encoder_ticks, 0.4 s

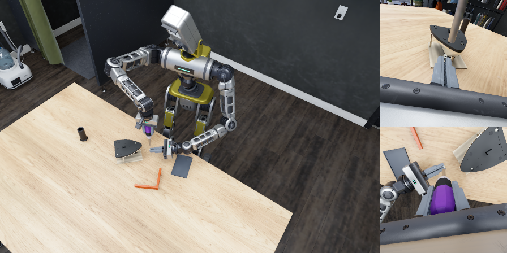R joints 105 21 -105 89 105 -81 54, 467 -62 1006, 0 1 -100, 18 -98 -1, 32. L joints 23 21 -49 81 115 -30 91, 464 -52 834, 34 -92 -17, -94 -34 0, 2. Torso joints 431. Base. Camera 1326 431 2222, -62 -19 -76, -35 94 5
3246,2289,849,3056,3239,1130,2664,32,2305,2286,1489,2964,3351,1712,3089,2,431,0,0,2048

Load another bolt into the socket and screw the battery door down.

3233,2289,843,3058,3225,1142,2666,0,2305,2286,1489,2964,3351,1712,3089,5,431,0,0,2048
